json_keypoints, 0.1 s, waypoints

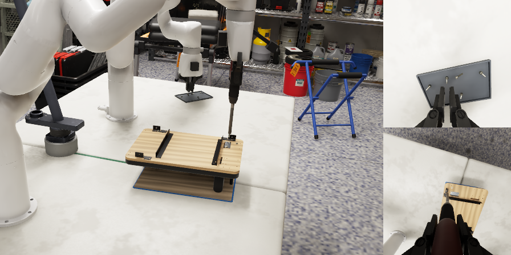R 525 70 301, 2 1 -100, 26 -97 -1, 34. L 246 658 53, 2 -4 -100, 82 58 -1, 8. Camera 670 -1010 610, -22 89 -40, 96 26 5
{"right": {"points": [523.2, 69.3, 420.7, 518.3, 96.5, 300.9, 532.2, 44.4, 300.6]}, "left": {"points": [244.5, 662.6, 172.8, 257.9, 666.1, 52.7, 235.0, 650.0, 53.0]}}

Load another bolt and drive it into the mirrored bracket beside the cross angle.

{"right": {"points": [523.6, 69.1, 421.8, 522.8, 79.7, 301.8, 527.7, 60.3, 301.8]}, "left": {"points": [242.8, 661.1, 170.2, 257.6, 665.3, 50.3, 233.7, 648.8, 50.4]}}
